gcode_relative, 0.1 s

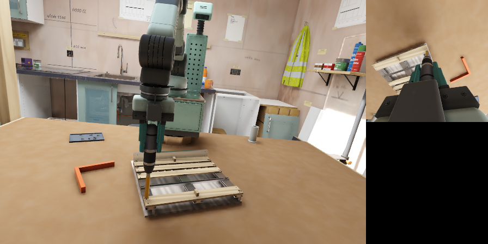R 566 -77 948, 1 0 -100, 13 -99 1, 31. Camera 1062 -43 1160, -96 8 -27, 5 99 11

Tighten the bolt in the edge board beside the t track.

G91 G1 X-1.0 Y0.4 Z0.0 A0.0 B0.0 C-4.0 S0.0
